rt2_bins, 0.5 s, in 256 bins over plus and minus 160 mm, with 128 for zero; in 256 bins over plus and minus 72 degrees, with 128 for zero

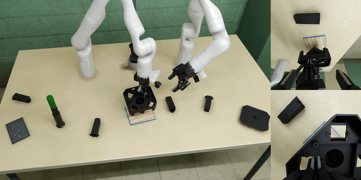R 401 2 137, 1 0 -100, 81 -58 0, 4. L 438 145 226, 0 -67 -74, 100 0 0, 85. Camera 1292 -143 1121, -68 7 -73, 12 99 -1

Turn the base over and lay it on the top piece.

0 129 129 118 128 128 128 255 128 128 128 128 128 128 0
